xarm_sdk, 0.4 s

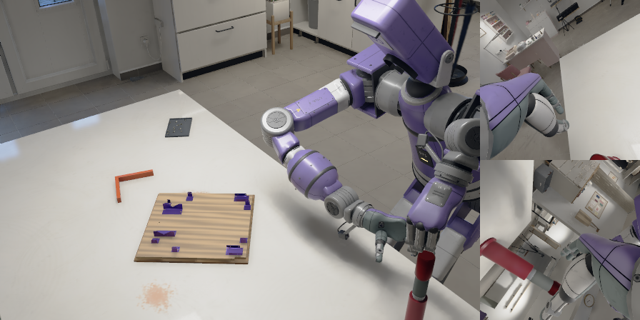R 372 232 157, 50 86 1, -86 50 -1, 96, tips 15 -12 123, 21 106 124, 4 106 125, -12 107 122. L 471 331 319, 0 0 -100, -97 -25 0, 5, tips 15 -32 124, 15 -62 125, 7 -44 74, -10 -41 66. Base. Camera 1095 759 983, -42 -73 -55, -85 53 -6
right.set_servo_cartesian([372.3, 232.5, 156.8, -53.2, 89.4, 6.5])
right.set_gripper_position(850)
right.move_thumb(14.9, -12.2, 123.0)
right.move_index(21.1, 105.6, 124.1)
right.move_middle(3.6, 106.2, 125.5)
right.move_ring(-12.5, 106.7, 121.8)
left.set_servo_cartesian([470.8, 331.1, 318.6, 179.9, 0.0, -75.2])
left.set_gripper_position(48)
left.move_thumb(15.0, -32.3, 124.2)
left.move_index(15.4, -61.6, 125.1)
left.move_middle(6.7, -43.8, 74.0)
left.move_ring(-9.8, -40.5, 66.2)
base.move(0.0, 0.0, 0.0)

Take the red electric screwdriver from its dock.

right.set_servo_cartesian([380.6, 248.6, 136.8, -69.0, 89.4, -9.4])
right.move_thumb(15.0, -12.2, 123.2)
right.move_index(21.1, 106.2, 124.1)
right.move_middle(3.6, 106.3, 125.5)
right.move_ring(-12.5, 106.8, 121.8)
left.set_servo_cartesian([470.8, 330.6, 319.1, 180.0, 0.0, -75.3])
left.move_thumb(15.2, -31.6, 124.1)
left.move_middle(6.7, -43.7, 74.0)
left.move_ring(-9.8, -40.6, 65.7)
